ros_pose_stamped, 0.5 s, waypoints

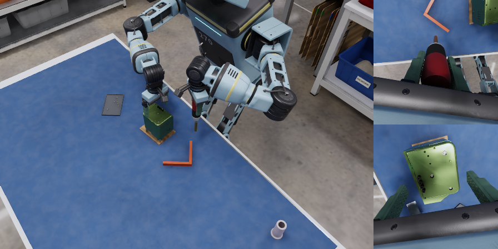R 484 53 186, 1 0 -100, 99 12 1, 104. L 422 258 321, 0 0 -100, -34 -94 0, 37. Base. Camera 1018 921 1329, -40 -48 -78, -78 63 1
right_pose: {position: {x: 0.4835, y: 0.0534, z: 0.1862}, orientation: {x: 0.662, y: 0.750, z: 0.002, w: 0.004}}
right_gripper: {position: 0.1035}
left_pose: {position: {x: 0.4222, y: 0.2578, z: 0.3211}, orientation: {x: -0.985, y: 0.173, z: -0.001, w: 0.002}}
left_gripper: {position: 0.0375}
base: {forward: 0.0000, left: 0.0000, turn_left: 0.000}

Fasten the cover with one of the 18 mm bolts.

right_pose: {position: {x: 0.4833, y: 0.0521, z: 0.1863}, orientation: {x: 0.662, y: 0.750, z: 0.003, w: 0.004}}
left_pose: {position: {x: 0.4220, y: 0.2563, z: 0.3227}, orientation: {x: -0.985, y: 0.173, z: -0.001, w: 0.002}}
left_gripper: {position: 0.0275}
base: {forward: 0.0009, left: -0.0541, turn_left: 0.000}
